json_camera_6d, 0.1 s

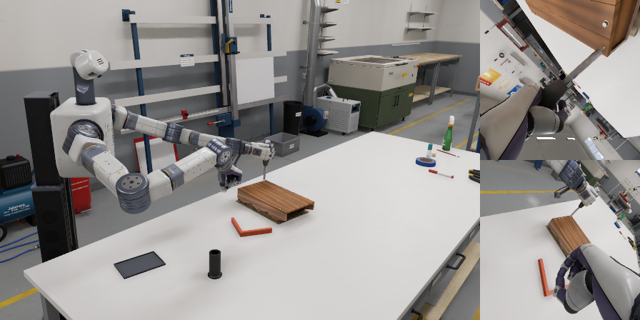R -52 122 1571, -3 94 33, 38 -29 88, 0, tips 18 41 106, 19 53 108, 7 43 70, -10 41 62, -22 40 56. L 154 -38 2010, 56 -15 81, -79 -40 47, 0, tips 35 -64 103, 20 -39 66, 6 -37 66, -9 -31 64, -22 -30 63. Base. Camera 815, 3 -94 -33
{"right": {"position": [-0.052, 0.122, 1.571], "rotation": [-0.924, -0.149, 0.353, 0.382, -0.294, 0.876], "gripper": 0.000, "thumb": [0.018, 0.041, 0.106], "index": [0.019, 0.053, 0.108], "middle": [0.007, 0.043, 0.070], "ring": [-0.010, 0.041, 0.062], "little": [-0.022, 0.040, 0.056]}, "left": {"position": [0.154, -0.038, 2.010], "rotation": [-0.254, 0.902, 0.349, -0.785, -0.403, 0.470], "gripper": 0.000, "thumb": [0.035, -0.064, 0.103], "index": [0.020, -0.039, 0.066], "middle": [0.006, -0.037, 0.066], "ring": [-0.009, -0.031, 0.064], "little": [-0.022, -0.030, 0.063]}, "base": [0.000, 0.000, 0.000]}

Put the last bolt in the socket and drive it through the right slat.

{"right": {"position": [-0.053, 0.122, 1.571], "rotation": [-0.924, -0.148, 0.353, 0.382, -0.294, 0.876], "gripper": 0.000, "thumb": [0.018, 0.042, 0.106], "index": [0.019, 0.053, 0.107], "middle": [0.006, 0.043, 0.070], "ring": [-0.010, 0.041, 0.062], "little": [-0.021, 0.039, 0.055]}, "left": {"position": [0.154, -0.035, 2.011], "rotation": [-0.257, 0.902, 0.346, -0.784, -0.404, 0.470], "gripper": 0.000, "thumb": [0.034, -0.066, 0.102], "index": [0.021, -0.045, 0.058], "middle": [0.005, -0.046, 0.060], "ring": [-0.011, -0.042, 0.056], "little": [-0.022, -0.041, 0.047]}, "base": [0.000, 0.000, 0.000]}
